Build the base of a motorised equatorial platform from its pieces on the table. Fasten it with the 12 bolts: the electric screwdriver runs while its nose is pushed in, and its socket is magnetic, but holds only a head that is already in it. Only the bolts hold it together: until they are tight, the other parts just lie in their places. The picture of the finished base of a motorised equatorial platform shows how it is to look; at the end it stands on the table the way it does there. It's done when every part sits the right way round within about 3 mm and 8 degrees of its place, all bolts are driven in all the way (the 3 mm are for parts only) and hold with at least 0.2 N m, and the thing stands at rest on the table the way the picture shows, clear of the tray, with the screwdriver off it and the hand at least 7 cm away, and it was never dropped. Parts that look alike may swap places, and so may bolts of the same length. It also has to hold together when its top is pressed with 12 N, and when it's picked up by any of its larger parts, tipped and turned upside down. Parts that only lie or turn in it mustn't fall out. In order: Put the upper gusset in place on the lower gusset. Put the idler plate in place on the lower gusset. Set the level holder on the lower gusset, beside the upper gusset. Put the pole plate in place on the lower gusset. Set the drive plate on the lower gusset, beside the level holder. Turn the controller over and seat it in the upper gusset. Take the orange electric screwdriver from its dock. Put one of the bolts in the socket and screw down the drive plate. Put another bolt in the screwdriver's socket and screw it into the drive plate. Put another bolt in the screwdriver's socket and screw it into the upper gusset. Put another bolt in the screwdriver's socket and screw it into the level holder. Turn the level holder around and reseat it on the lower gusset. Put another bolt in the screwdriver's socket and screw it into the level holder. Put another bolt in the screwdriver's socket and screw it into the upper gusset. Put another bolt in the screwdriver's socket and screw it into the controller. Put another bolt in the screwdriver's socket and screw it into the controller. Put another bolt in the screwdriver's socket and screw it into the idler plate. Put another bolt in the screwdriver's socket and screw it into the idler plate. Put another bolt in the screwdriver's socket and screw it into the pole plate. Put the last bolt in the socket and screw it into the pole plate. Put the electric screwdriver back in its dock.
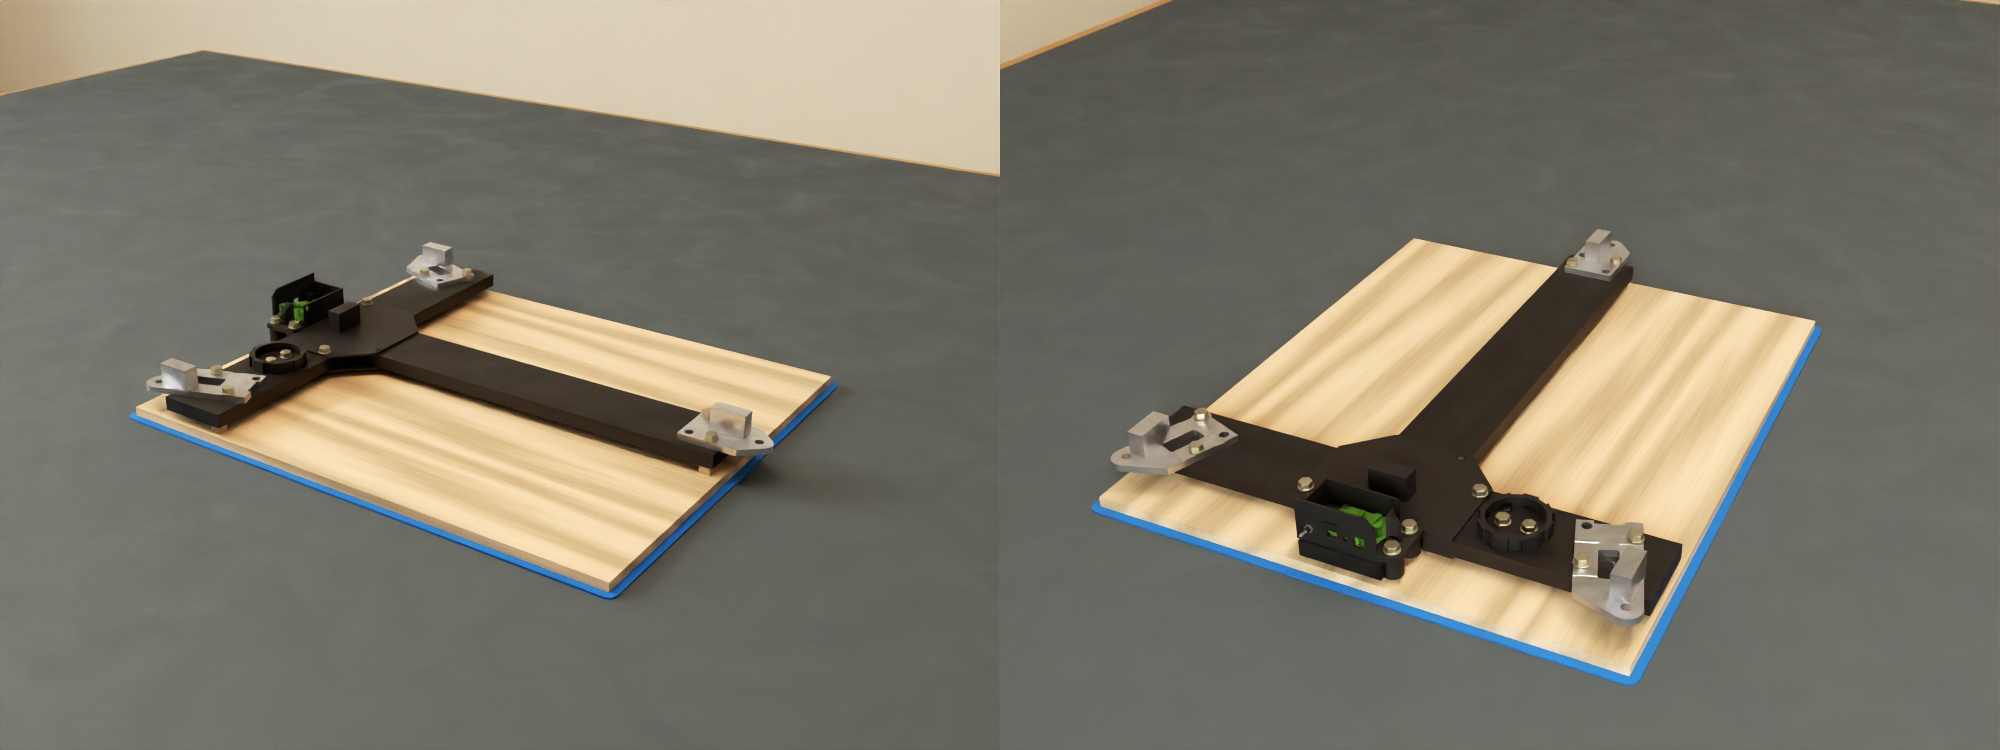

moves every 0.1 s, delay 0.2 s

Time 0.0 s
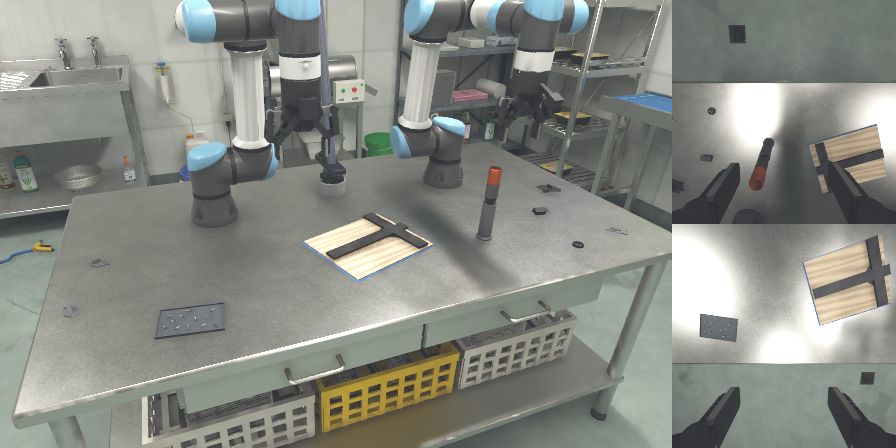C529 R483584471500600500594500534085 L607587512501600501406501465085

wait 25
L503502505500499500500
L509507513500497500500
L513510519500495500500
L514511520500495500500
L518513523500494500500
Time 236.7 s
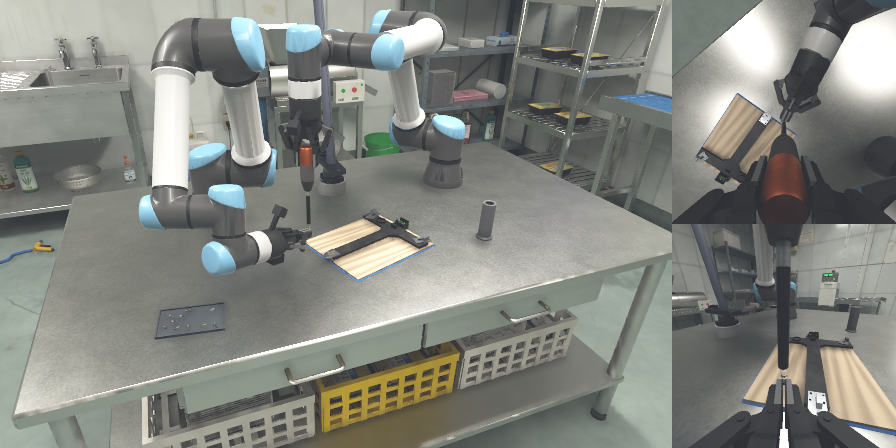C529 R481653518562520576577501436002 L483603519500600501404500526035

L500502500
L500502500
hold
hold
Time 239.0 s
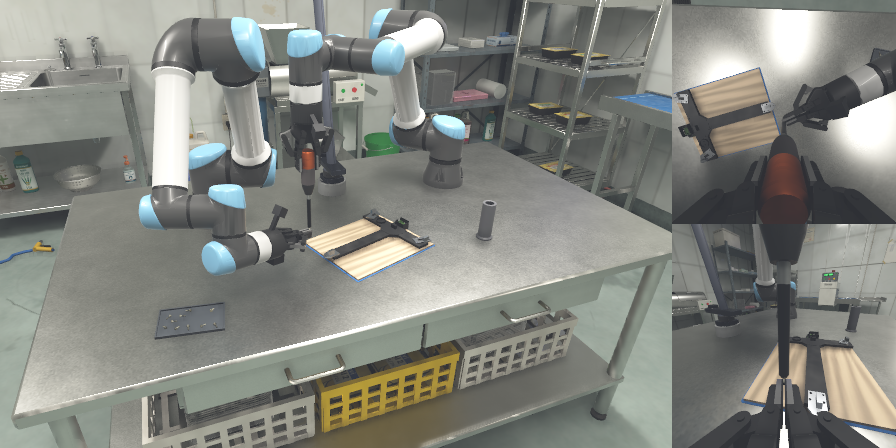C529 R481653518562521576577501436002 L483606519500600500406500466035

L500500500500499500500
L500500500500503500500
hold
hold
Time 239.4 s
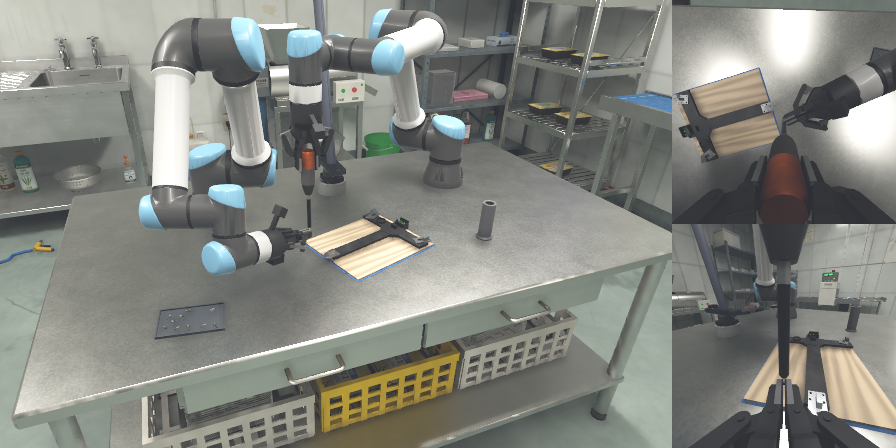C529 R481653518562521576577501436002 L483606519500600500407500463035

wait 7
L500500500500497500500
L500500500500481500500
L500500501500463500500
L500500501500456500500
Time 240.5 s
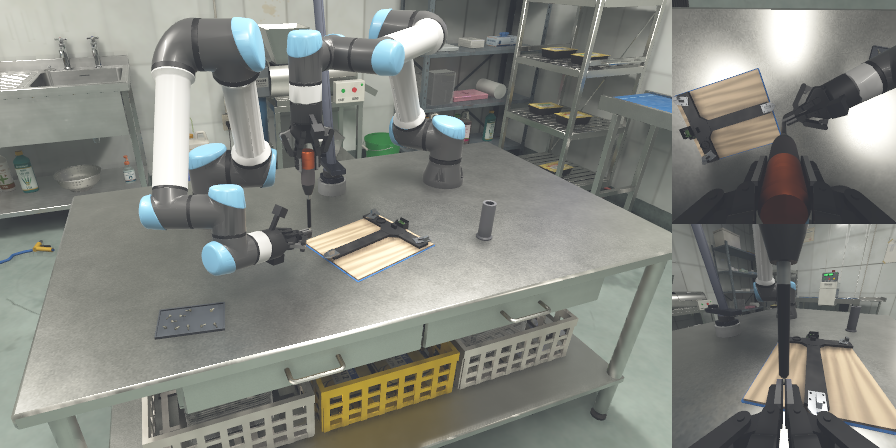C529 R481653518562521576577501436002 L483606519500600500407500463035

L500500501500457500500
L500500500500470501500
hold
L500499500500506500500
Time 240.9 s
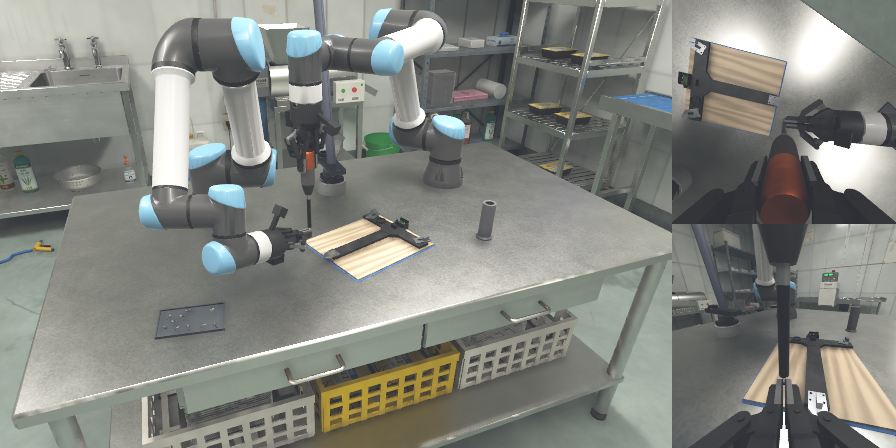C529 R481653518562521576577501436002 L483606520500600500445500417035

L500499500500517500500
L500499500500509500500
L500499500500494500500
hold
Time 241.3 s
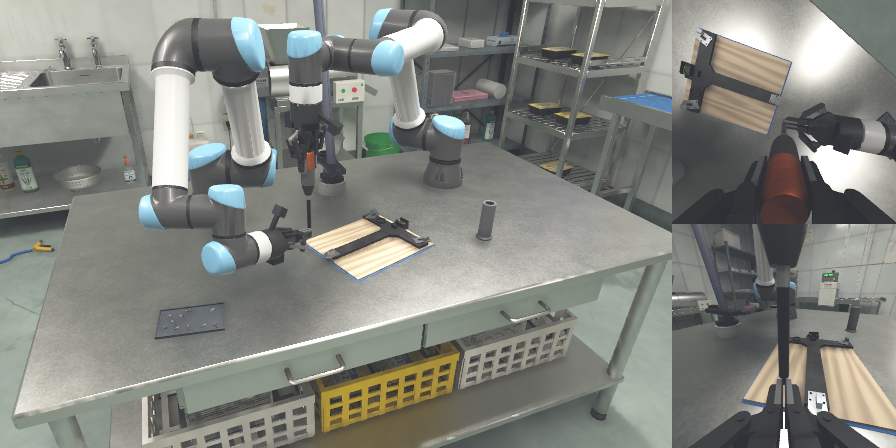C529 R481653518562520576577501436002 L483606520500600500443500418035

L500499500500500500500
L500499500500503500500
hold
hold
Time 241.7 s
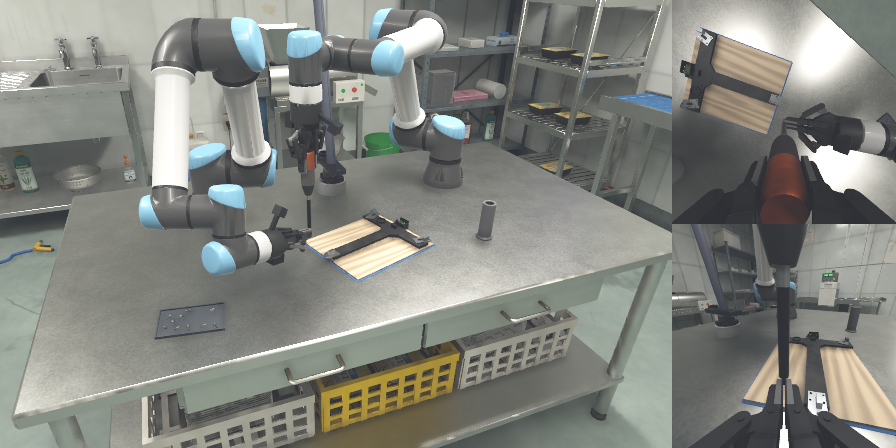C529 R481653518562520576577501436002 L483606520500600500446500416035

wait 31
R500500500500500500509
L500500500
hold
hold
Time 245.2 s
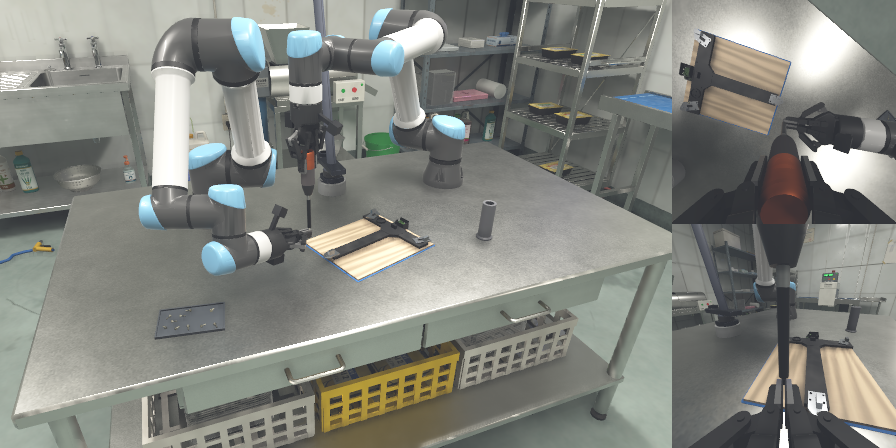C529 R481653518562520576577501436002 L483606520500600500445500417035

hold
hold
R498500498 L500497500
R493499493 L501491502500501500500
R489497488497499498500 L506488507500503500500
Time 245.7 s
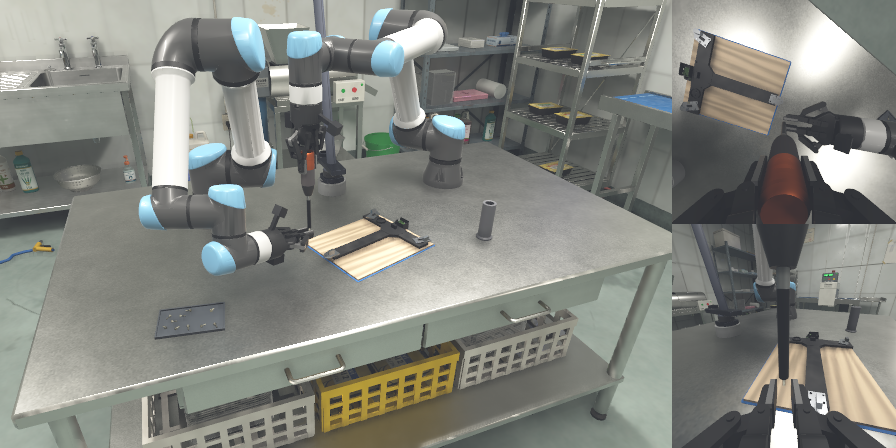C529 R481653518562520576577501436015 L483606520500600500445500417035

R486495483492496494500 L515491518500506500500
R484496481486493489500 L524496527500510500500
R485499483482491485500 L528499533500512500500
R487500485479489483500 L530500537501513500500
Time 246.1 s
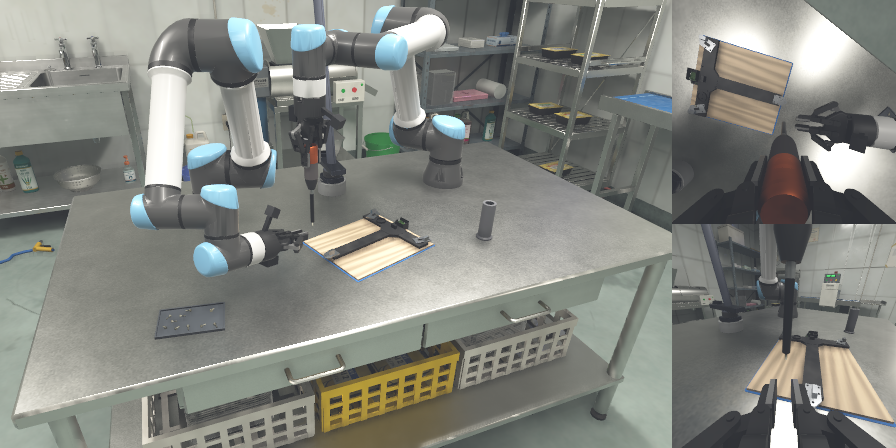C529 R476652513561522576579494438015 L486603524500600500441500419035

R486500487478488482500 L530500539501513499500
R485500487478488482500 L530498539500512499500
R486501485478487482500 L530497540500512499500
R486501485478486482496 L530496540501513499500
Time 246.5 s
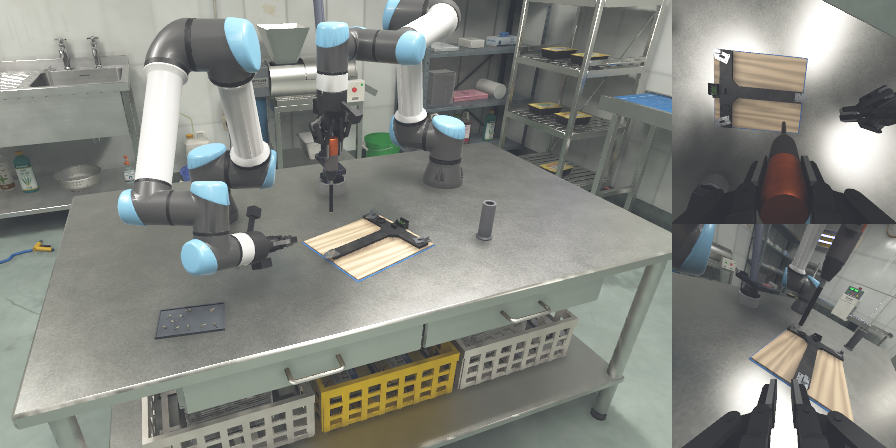C529 R470652506556531577580457459015 L499603539500600500426500433035

R487501485479486483500 L529496539501513499500
R487500485479485483500 L529497538501513499500
R486500486479484483500 L530498537501513499500
R485501485479485484500 L528501532501511499500
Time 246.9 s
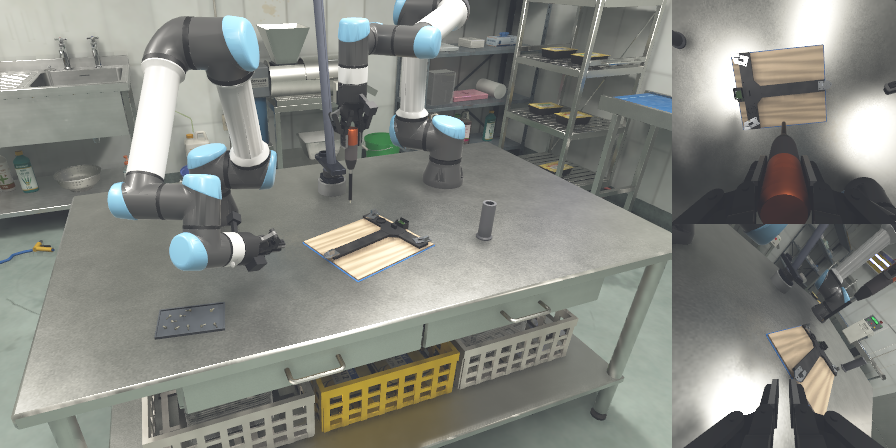C529 R464652500551540576571430489011 L511603555500600500416500446035

R485501485480484484500 L521508524500508500500
R485501485480483484500 L513516515500505500500
R486501485480482484500 L506521506
R487502485480481485500 L501521500
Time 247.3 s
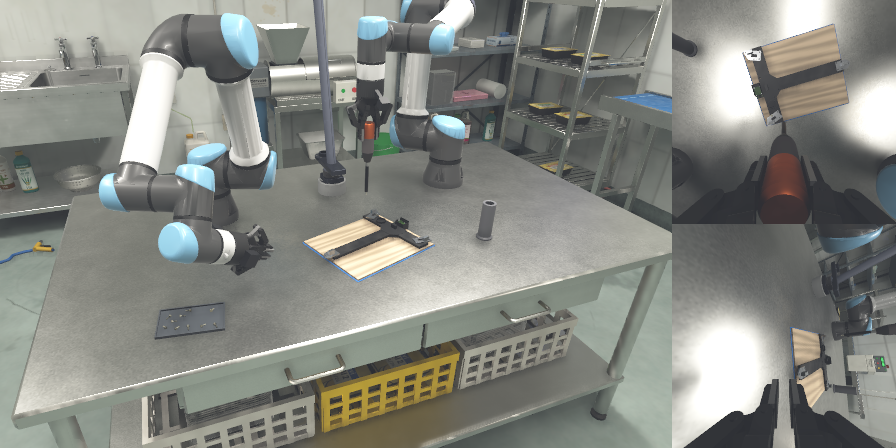C529 R457653492545553572545417533011 L524604571500600500407500463035

R488504487481480486500 L499521499
R487506487482479486500 L499520500
R485507487483478487500 L500517500
R485507486483478487500 L500512500
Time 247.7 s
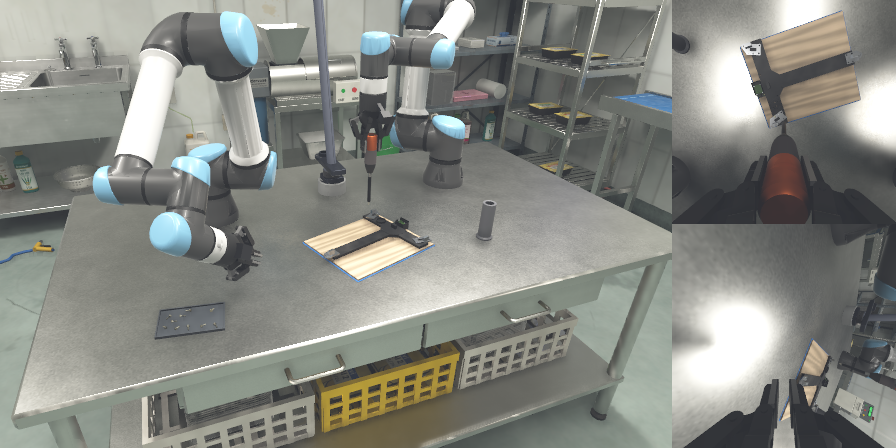C529 R451654486539564567511425565011 L526614572500600501406500465035

R486507485483478488500 L500505500
R485507485483476489500
R485506485484476489500
R486506485484476489500
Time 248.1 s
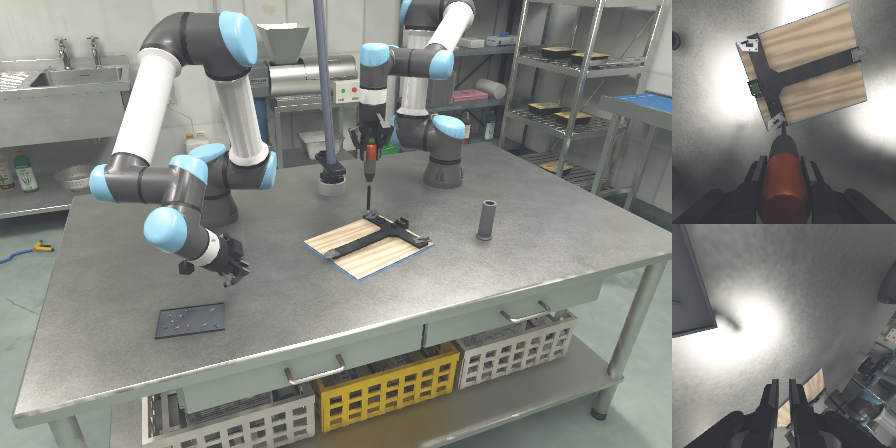C529 R444657479531573561472446579011 L526620572500600501406500465035

R486506485485475490500
R487505485486474491500
R486506485486474491500
R486506486487475492500
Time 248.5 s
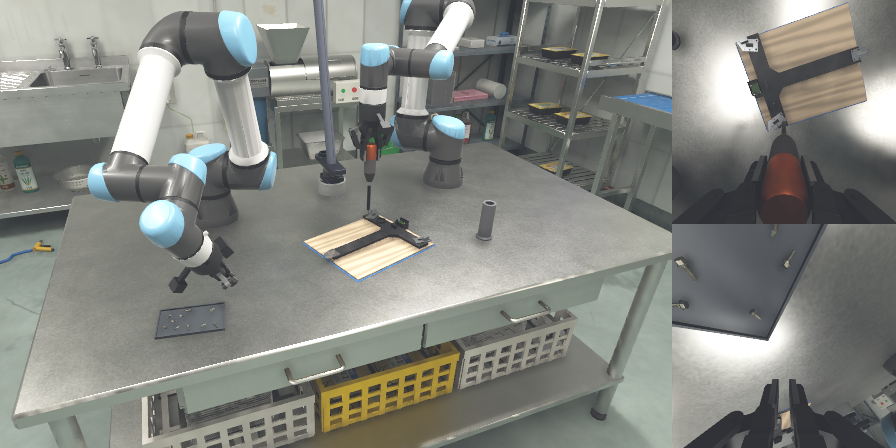C529 R439660473524581553440469574011 L526620572500600501406500465035

R488505488488477494500
R490504490490481495500
R494504493493487496500
R496503496496492498500
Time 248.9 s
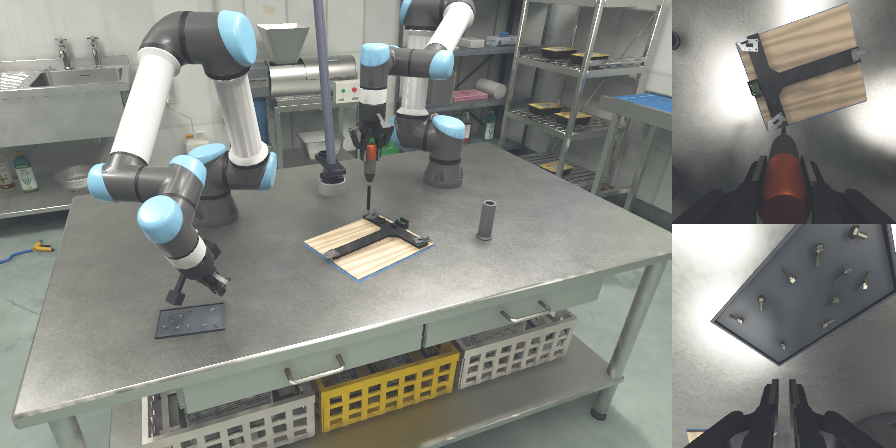C529 R432662466515589543411494545011 L526620572500600501406500465035

R498501498
R500500499499500500500
hold
hold
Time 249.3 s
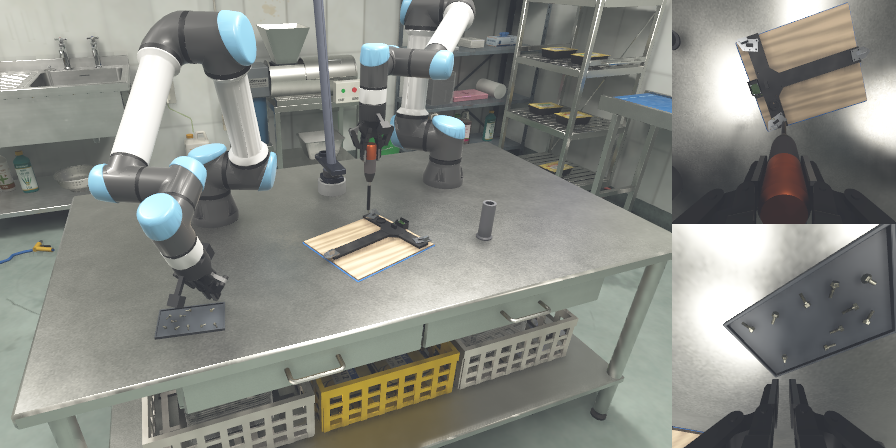C529 R430663464513591539405500532011 L526620572500600501406500465035

hold
hold
hold
hold
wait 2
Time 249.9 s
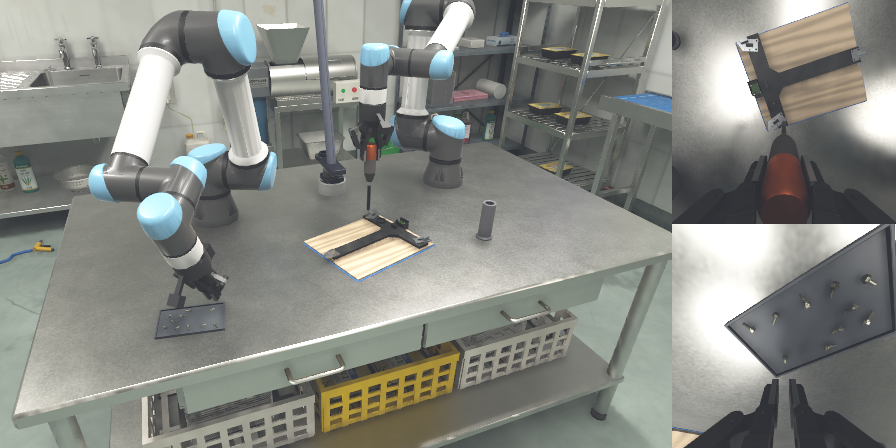C529 R430663463513591538406500533011 L526620572500600501406500465035

hold
hold
hold
hold
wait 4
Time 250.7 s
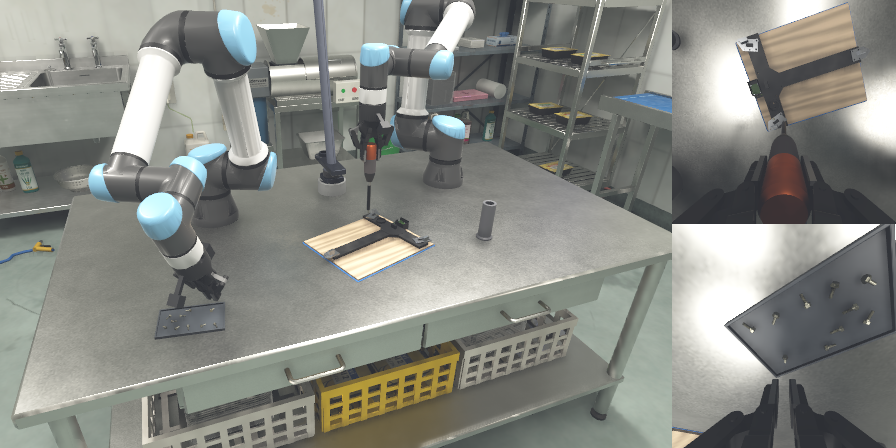C529 R430663463513591538406500533011 L526620572500600501406500465035

hold
hold
hold
hold
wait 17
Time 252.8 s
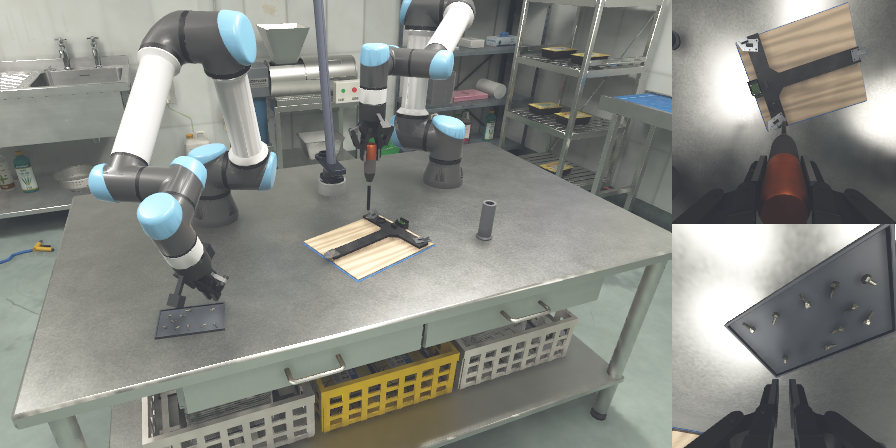C529 R430663463513591538406500533011 L526620572500600501406500465035

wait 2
R499502500 L500500500
R499506500 L501503500
R499510500500500500503 L501504500
R499511499500500500503 L500503500
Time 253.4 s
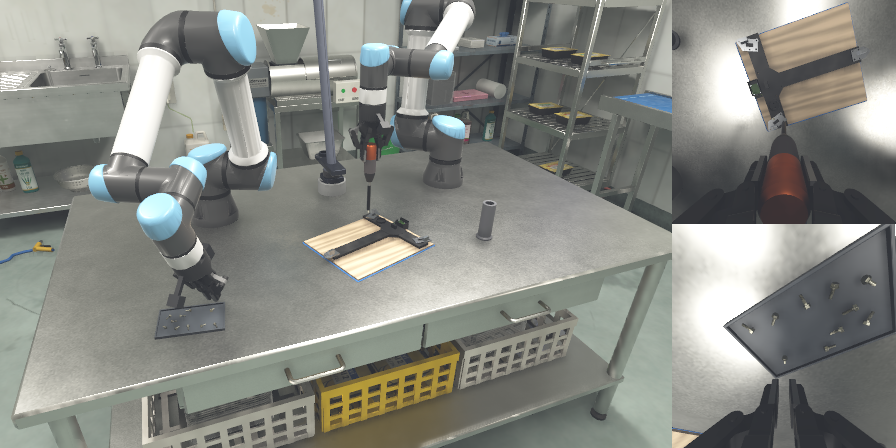C529 R430664463513591538406500533011 L526620572500600501406500465035

R500510499500500500503 L500502500
R500509500500500500495 L500502500
R500506500 L500501500
L500501501
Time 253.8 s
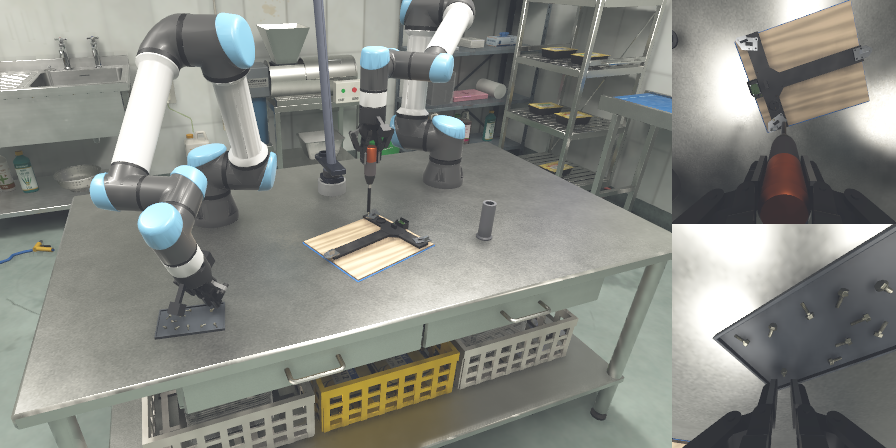C529 R430668463513591539406500533014 L526622572500600501406500465035

L500501501
L500501500
R500500500500500500493
L500500500
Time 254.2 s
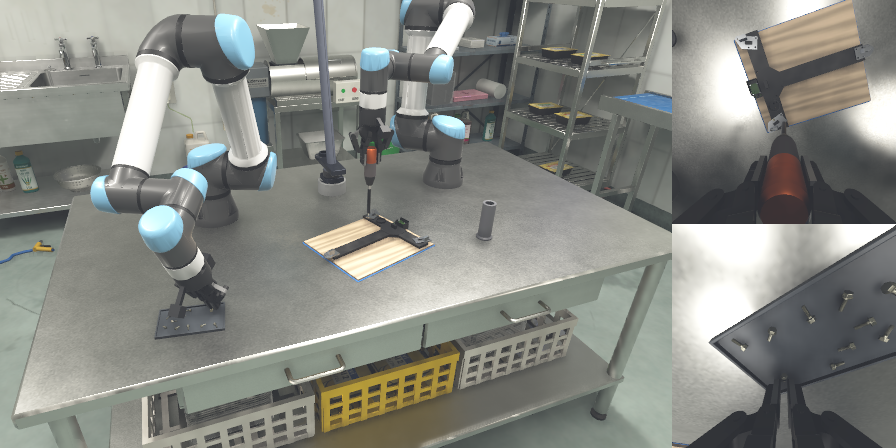C529 R430670463513591538406500533007 L526623573500600501406500465035

hold
hold
hold
hold
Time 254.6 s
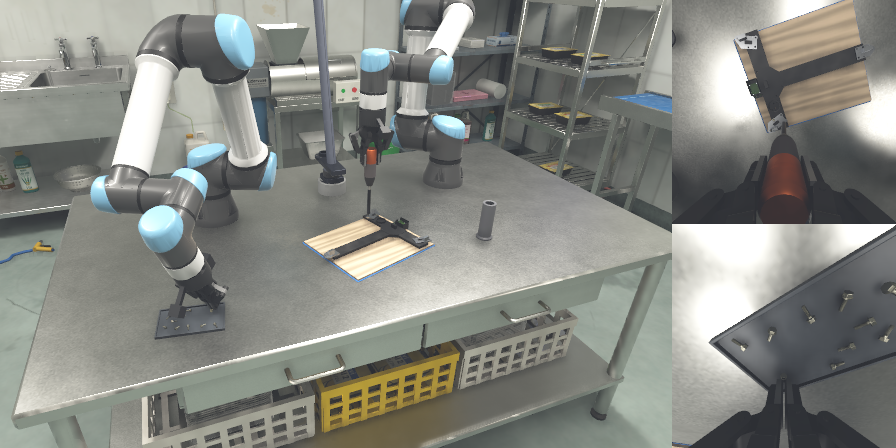C529 R430670463513591538406500533002 L526623573500600501406500465035

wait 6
R500497500 L500500500
R500490500 L500502500
R501484501500502501500 L500503500
R504483504502506502500 L500504500
R506486507504511503500 L500504500
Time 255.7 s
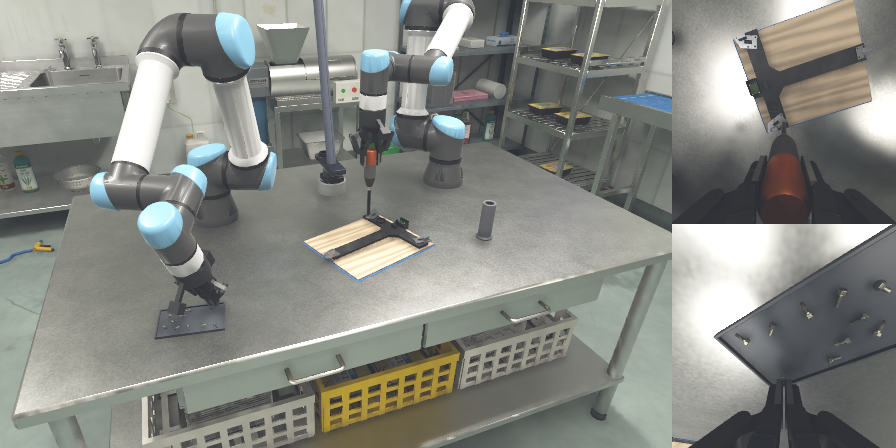C529 R430667463513591538406500533002 L526624573500600501406500465035

R508491509505514504500 L500504500
R509496510505516505500
R510499510505517505500
R510498509505517505500
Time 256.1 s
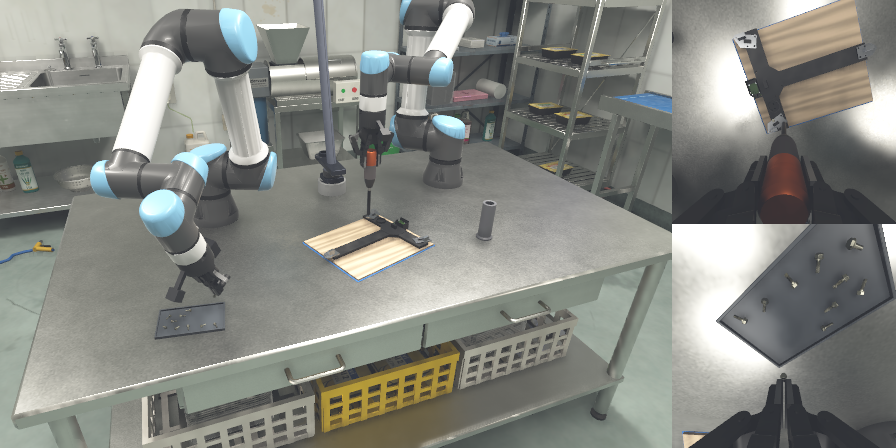C529 R433662467515590541413493549002 L526624572500600501406500465035

R510498510505516505500
R510498511505516505500
R509499510506517505500
R509498509506517505500 L500504500
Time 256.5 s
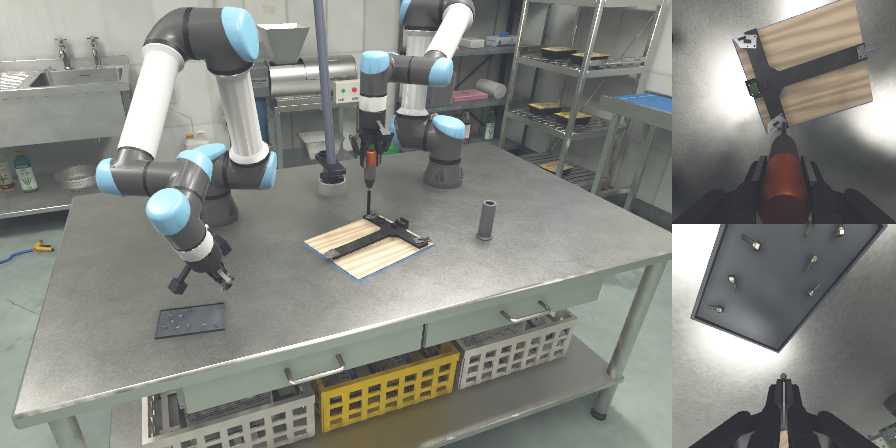C529 R437661471519588543430482569002 L526624572500600501406500465035

R509498510506516505500
R509498510506515506500
R509499510506516506500
R509498510506516506500
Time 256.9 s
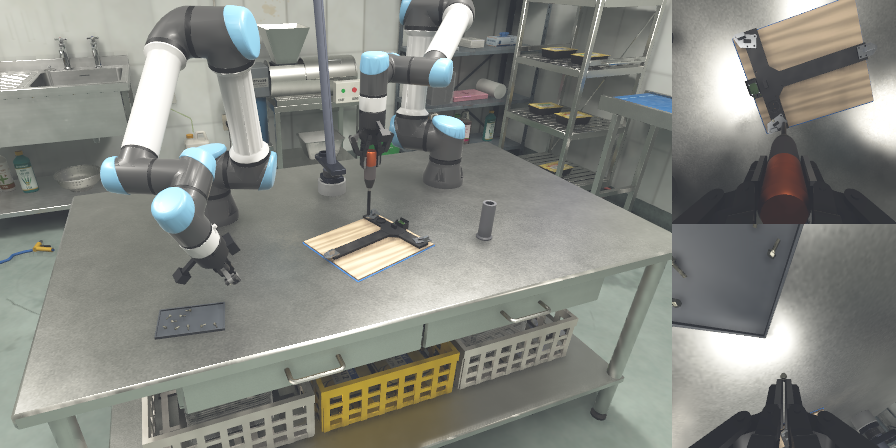C529 R441660475523586545451470582002 L526625572500600501406501465035

R510498509506516506500
R510498509507516506500
R509498510507515506500 L501504500
R509498510507515506500
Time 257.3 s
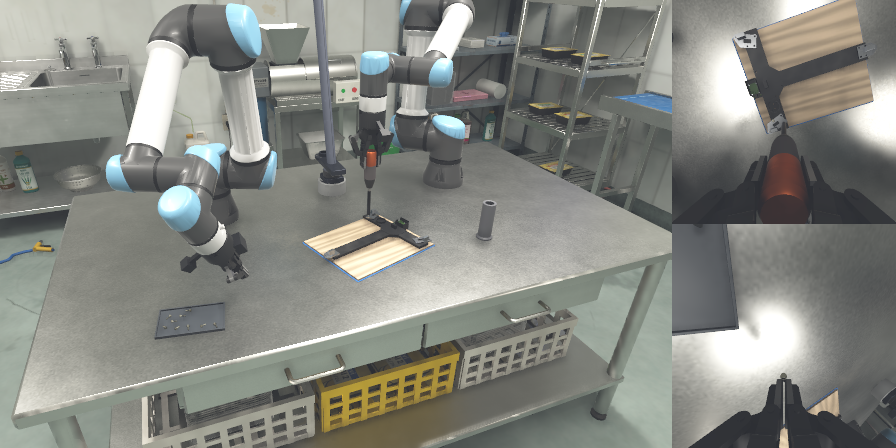C529 R445660480526584547476458588002 L526625572500600501406501465035

R509498510507516506500
R509498510507515506500 L500503501
R510498509507515507500
R509499510508515507500
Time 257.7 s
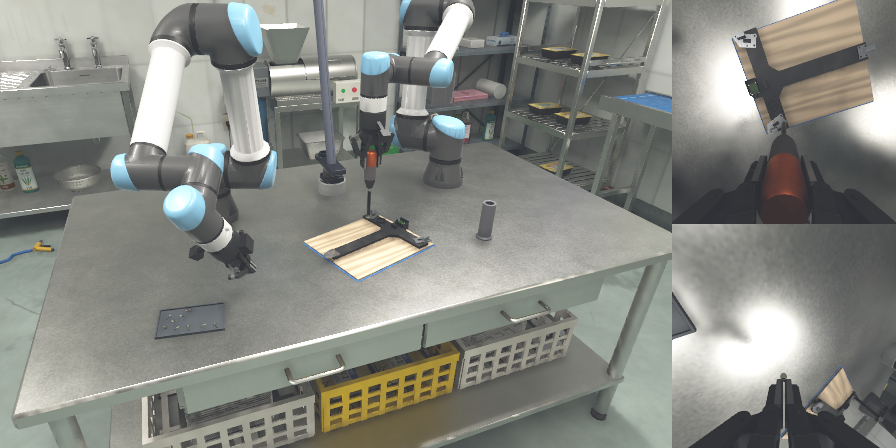C529 R449659484530582549502448585002 L526625572500600501406500465035

R509499510508515506500 L500504500
R509498510508515506500
R509498510508514507500
R509498509508514507500
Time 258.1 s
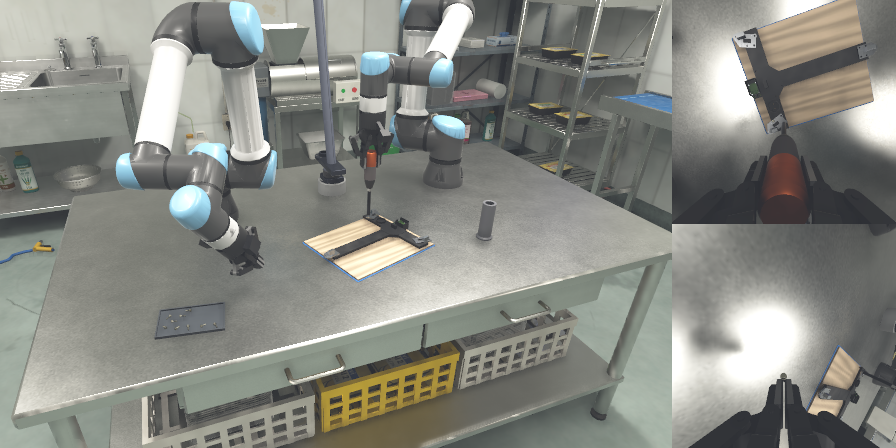C529 R453658489533579552526440575002 L526625572500600501406500465035

R510498509508515507500
R509498510508514507500 L500504501
R509498510509514508500
R509498509509514508500
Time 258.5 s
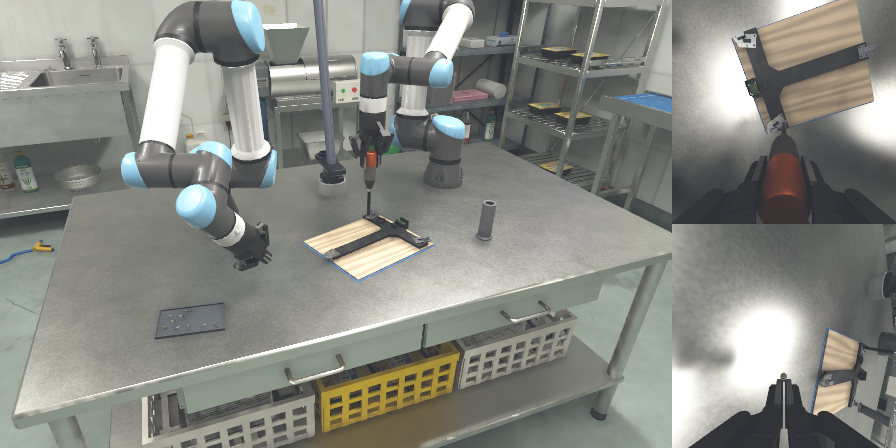C529 R457657493536576554549436559002 L526625572500600501406500465035

R509498509509514507500
R509498510509514507500
R509499510509513508500
R509499509509513508500
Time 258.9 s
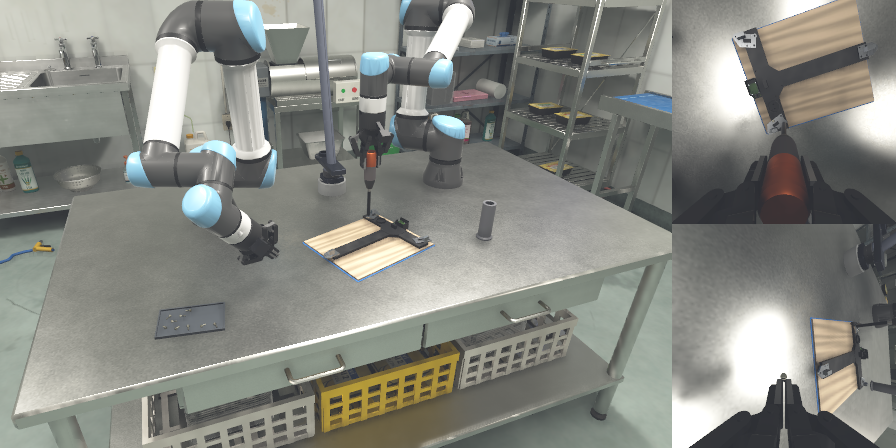C529 R461656498539573556567436537002 L526625572500600501406501465035

R509498509509513508500
R509498509509513508500
R509498509510513508500
R509498510510513508500
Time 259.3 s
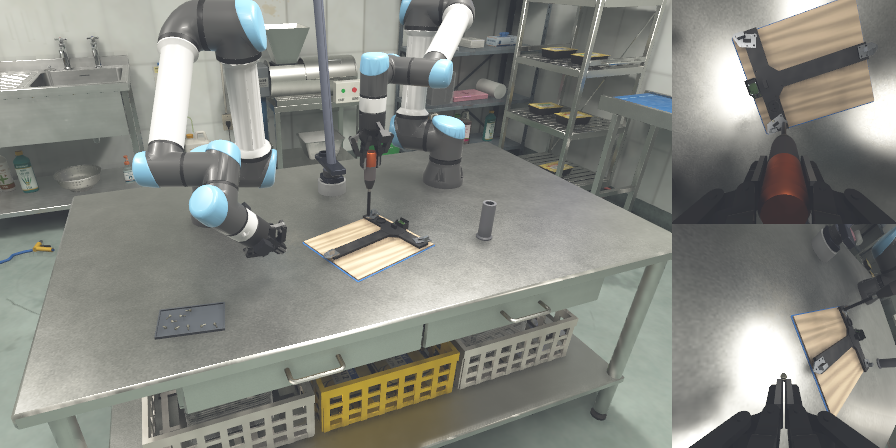C529 R466655502541571558580442514002 L526625572500600501406500465035

R509498510509513508500
R509498510509513508500
R508498509510513508500
R509498509511512508500
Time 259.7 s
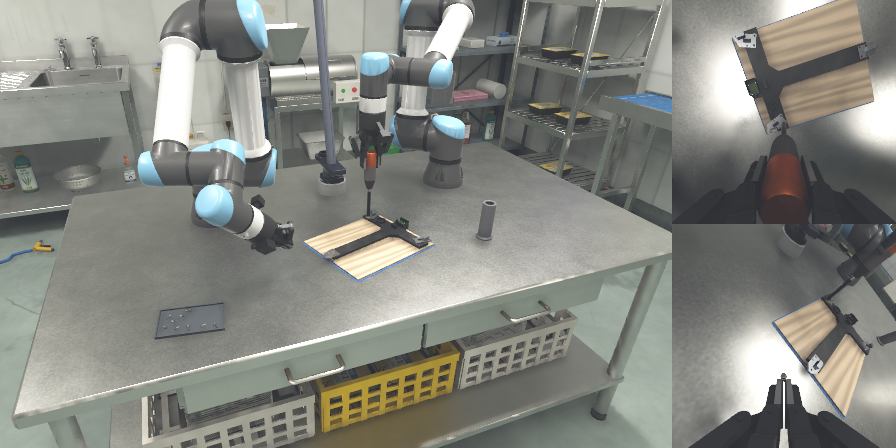C529 R470654507544568559587453489002 L526625572500600501406500465035

R509499509510512509500
R509499510510512509500
R509498510510512508500
R508498509511512508500
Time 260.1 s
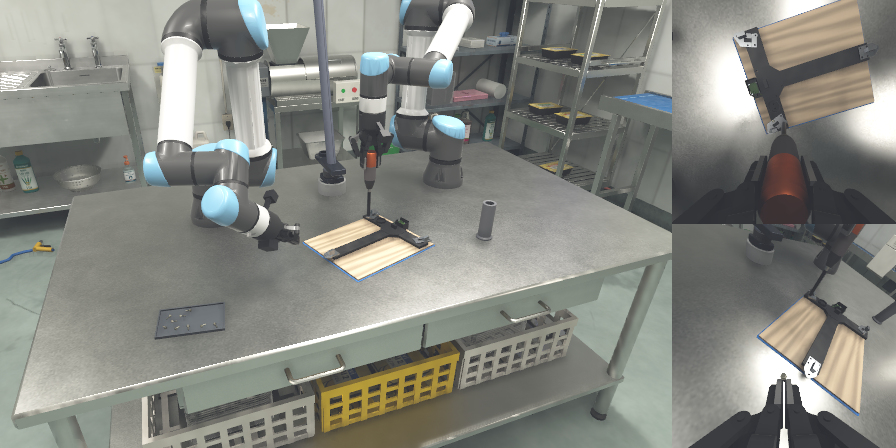C529 R474654511546564561589469466002 L526625572500600501407500464035

R508498509511512509500
R508498509510511509500
R508498508509510507500
R507499506507508506500
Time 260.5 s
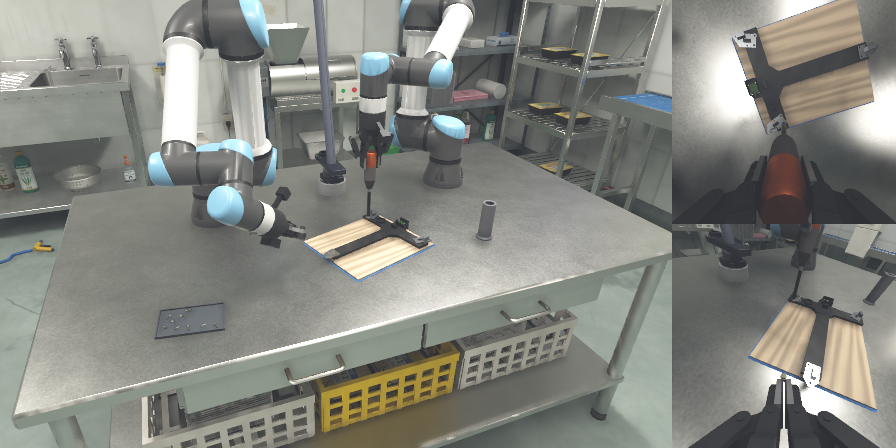C529 R478653515549561562583488446002 L526625572500600501406500465035

R504499504505506504500
R502499502503504502500
hold
hold
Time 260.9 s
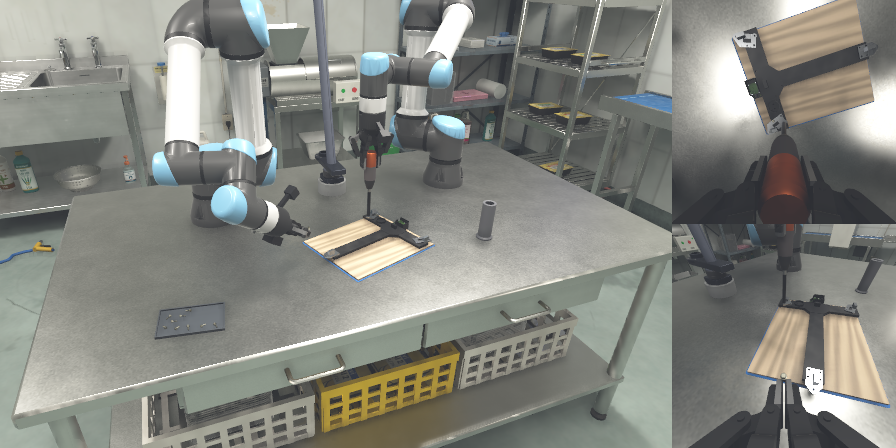C529 R480652517551559562577500437002 L526625572500600501406500465035

hold
hold
hold
R500500501
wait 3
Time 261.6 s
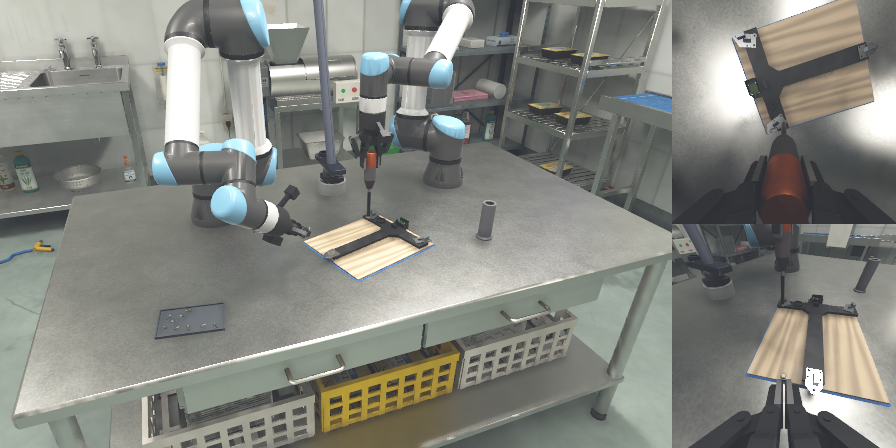C529 R480652517552559562577500436002 L526625572500600501406500465035

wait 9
L500501500
L499496500
L499489500
L498479499
L494473493500503500500
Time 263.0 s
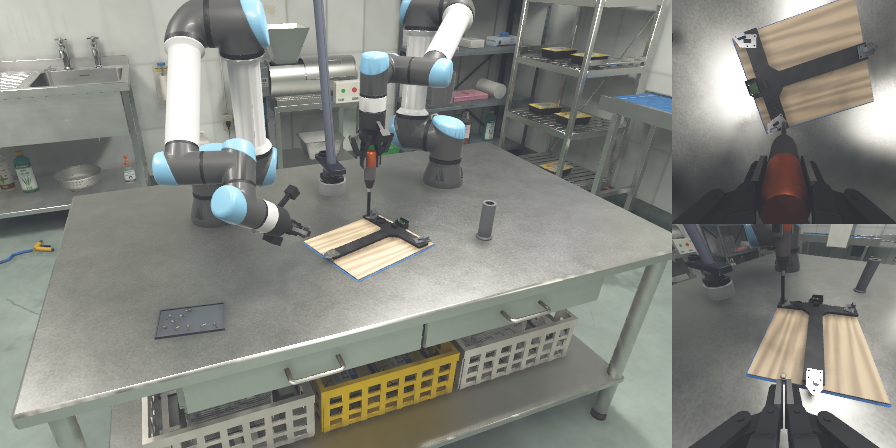C529 R480652518552559562577500436002 L526625572500600501406501465035

L486476483500507500500
L478481474501509500500
L473485468501511500500
L472487466500512500500
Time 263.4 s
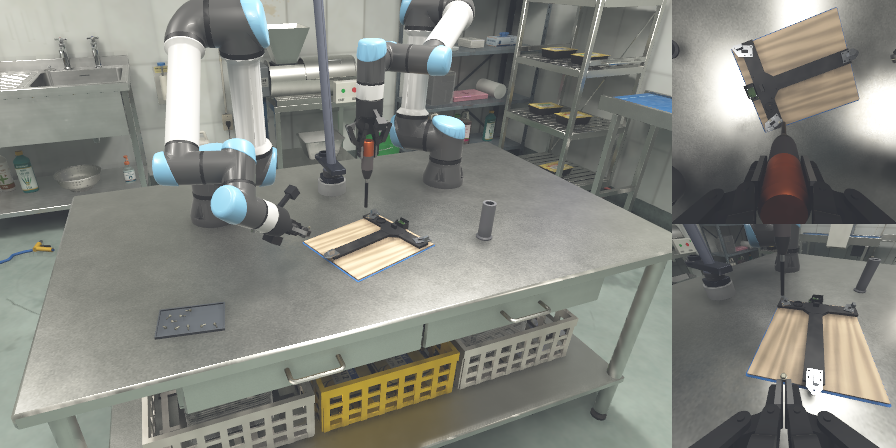C529 R480652518552559562577500436002 L522615569500600500405500470035

L473488466499512500500
L474488466499512501500
L473488466500512501500
L472489465500511500500
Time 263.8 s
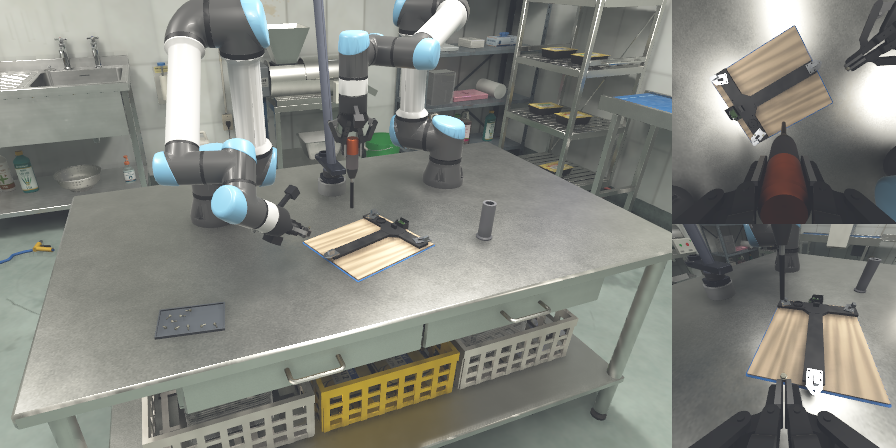C529 R480652518552559562577500436002 L510609554501600501401501487035

L471488463499511500500
L472487463499512501500
L473487463500512501500
L475488465500511500500
